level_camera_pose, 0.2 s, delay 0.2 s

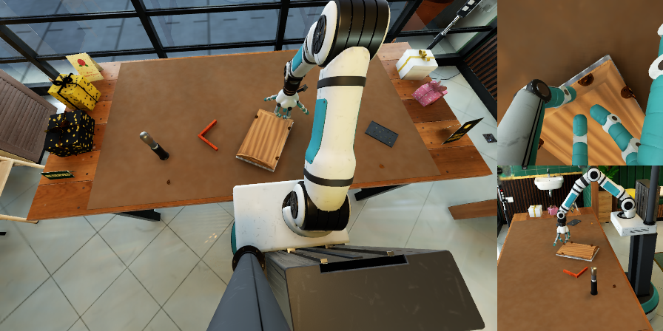R 181 768 609, 0 100 -1, -38 0 -92, 26, tips 0 -21 146, 113 -36 129, 12 17 146, -12 17 146, -113 -36 129. Base. Camera 836, 0 93 38, 100 0 0
R545692402500600499462500408026t500500500i500500500m500500500r500500500l500500500 B500500500

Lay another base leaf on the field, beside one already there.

R546691402500600499461499408026
